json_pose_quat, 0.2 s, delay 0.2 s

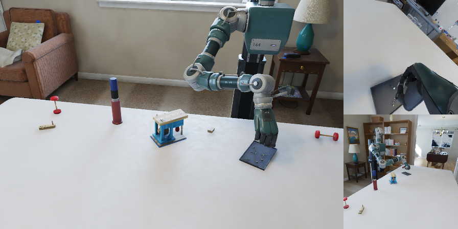R 587 -2 59, -12 3 -99, 97 20 -11, 0, tips 18 37 106, 19 57 108, 7 43 73, -10 40 64, -21 39 58. Base. Camera 1442 -235 662, -85 -12 -51, -15 99 1
{"arm": {"position": [0.587, -0.002, 0.059], "rotation": [0.056, -0.634, -0.771, 0.027], "gripper": 0.000, "thumb": [0.018, 0.037, 0.106], "index": [0.019, 0.057, 0.108], "middle": [0.007, 0.043, 0.073], "ring": [-0.010, 0.040, 0.064], "little": [-0.021, 0.039, 0.058]}, "base": [0.000, 0.000, 0.000]}

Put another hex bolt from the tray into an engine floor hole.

{"arm": {"position": [0.587, -0.003, 0.056], "rotation": [0.056, -0.640, -0.766, 0.025], "thumb": [0.017, 0.037, 0.106], "middle": [0.007, 0.043, 0.074], "ring": [-0.010, 0.040, 0.066], "little": [-0.021, 0.039, 0.060]}}
